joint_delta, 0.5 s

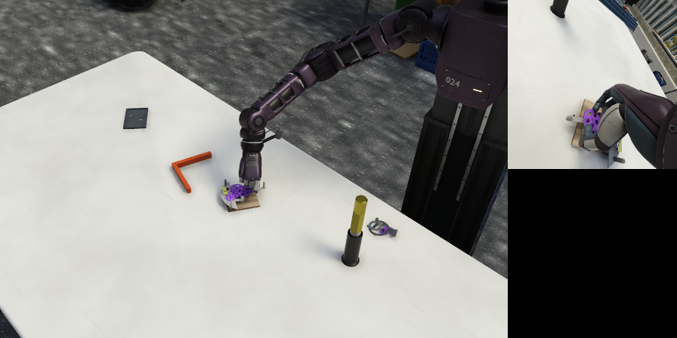R joints 4 53 -13 66 83 -53 -61, 396 -432 40, -10 -10 -99, 80 58 -14, 15, tips 14 20 91, 14 58 91, 5 37 56, -8 35 50, -18 34 46. Torso joints 771. Base. Camera 1343 287 1164, -59 -45 -66, -61 79 1

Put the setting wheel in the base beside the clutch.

R496498499503493510502497t500502499i500498499m500500500r500500500l499500499
